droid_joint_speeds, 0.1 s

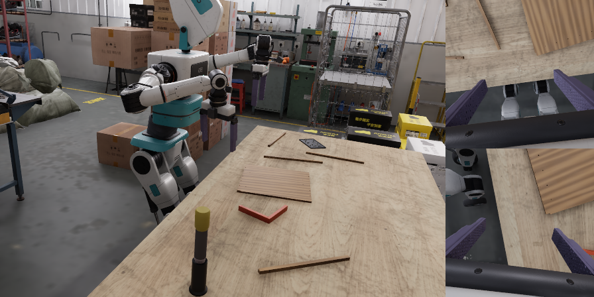R joints 62 77 -48 113 -82 99 -37, 386 -353 196, 2 17 -98, 95 -30 -4, 128. L joints 108 11 -82 82 106 -103 74, 441 5 306, 0 0 -100, 0 -100 0, 128. Torso joints 332. Base. Camera 825 -1647 678, -29 89 -35, 94 33 7

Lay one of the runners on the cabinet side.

[0.37, -0.43, -0.49, -0.08, -0.35, 0.14, 0.73, 0.00, -0.02, 0.01, -0.01, 0.02, -0.01, 0.02, 0.00, 0.00, 0.010, 0.000, 0.000, 0.00]
